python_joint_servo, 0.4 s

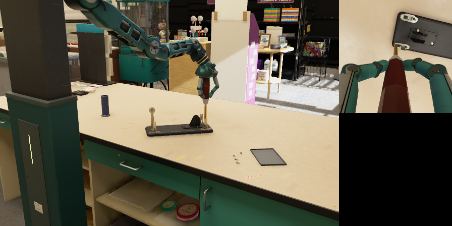R joints 9 49 45 -32 -69 -122, 656 -145 159, 2 1 -100, -48 88 0, 24, tips 0 -21 151, 18 11 151, -16 9 151. Torso joints 728. Base. Camera -717 -969 543, 76 58 -28, 60 -80 -1
arm.servo_j([0.159, 0.858, 0.785, -0.562, -1.210, -2.134])
arm.gripper.move(0.024)
arm.move_thumb(0.000, -0.021, 0.151)
arm.move_index(0.018, 0.011, 0.151)
arm.move_middle(-0.016, 0.009, 0.151)
torso.move(0.728)
base.move(0.000, 0.000, 0.000)

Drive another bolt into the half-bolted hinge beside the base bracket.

arm.servo_j([0.159, 0.863, 0.753, -0.565, -1.192, -2.121])
arm.gripper.move(0.009)
arm.move_thumb(-0.001, 0.004, 0.136)
arm.move_index(0.000, -0.013, 0.136)
arm.move_middle(0.001, -0.012, 0.137)
